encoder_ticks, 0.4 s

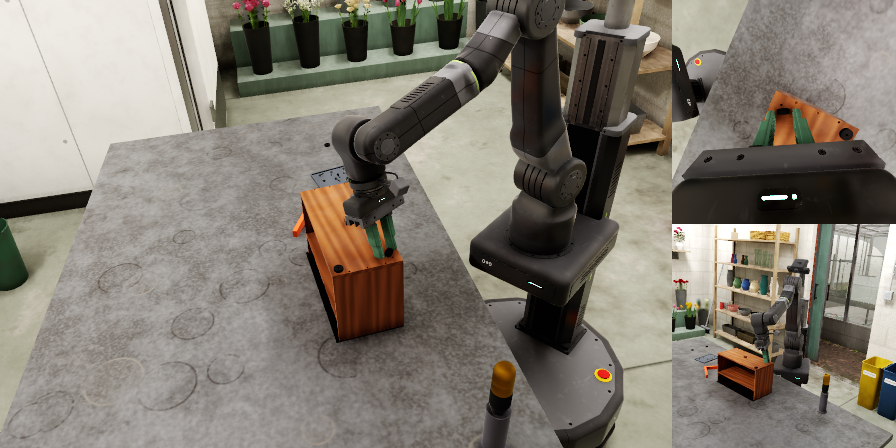R joints 12 27 80 15 76 -104, 514 -105 196, 2 25 -97, 100 -4 1, 25. Torso joints 355. Base. Camera 1143 447 867, -55 -60 -59, -69 72 -8
2187,2355,2956,2220,2918,865,25,355,0,0,2048

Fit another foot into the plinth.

2187,2355,2956,2220,2919,865,0,355,0,0,2048
